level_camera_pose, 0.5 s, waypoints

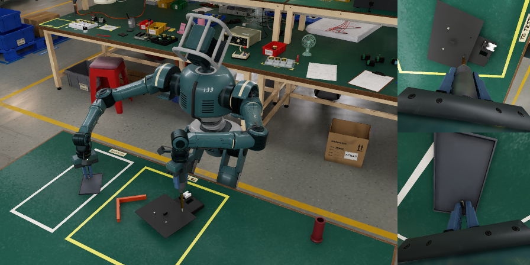R -543 1186 1505, 0 100 0, -87 0 -49, 11. L -79 1008 1226, 0 100 1, 63 0 77, 37. Base. Camera 1202, 0 53 85, 100 1 0
R364797626500600500413500451011 L480752557500600501563500577037 B500500500

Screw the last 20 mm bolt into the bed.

R364797626500600500415500448009 L480752557500600501563500577000
